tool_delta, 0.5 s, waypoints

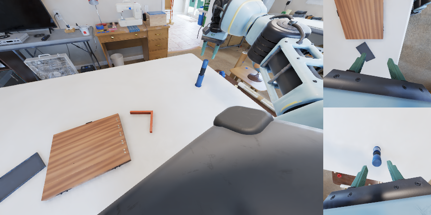R 271 286 642, 0 100 0, -77 0 64, 56. L -418 263 -22, -12 98 17, 16 19 -97, 62. Base. Head -35 50. Camera 1268, 0 77 64, 100 0 0

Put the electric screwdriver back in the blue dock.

R500500488500500500500 B500500500 E501500
